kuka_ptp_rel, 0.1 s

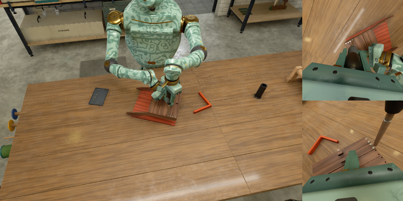R joints 71 4 -66 83 -147 63 -13, 575 158 103, 34 68 -64, 90 -44 1, 0. L joints 102 13 -62 53 129 -144 -136, 648 145 237, 0 0 -100, -76 -65 0, 34. Torso joints 226. Base. Camera 1370 120 1068, -64 -6 -77, -10 99 0

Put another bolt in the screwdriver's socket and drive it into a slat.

R: PTP_REL {A1 0.32, A2 2.80, A3 0.54, A4 3.39, A5 0.76, A6 1.33, A7 0.04}
R: GRIP(4.2)
L: PTP_REL {A1 0.84, A2 -0.36, A3 -0.17, A4 -0.96, A5 0.81, A6 -0.63, A7 0.12}
L: GRIP(0.0)
